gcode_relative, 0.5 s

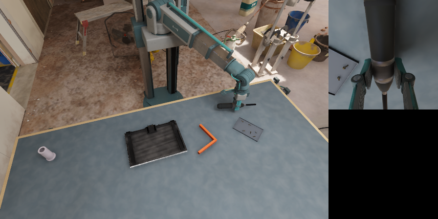R 630 302 54, 1 8 -100, -96 27 1, 34. Base. Camera 1177 -277 909, -59 14 -79, 27 96 -3

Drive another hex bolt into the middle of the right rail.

G91 G1 X31.5 Y17.5 Z2.6 A1.6 B2.8 C-28.3 S0.0
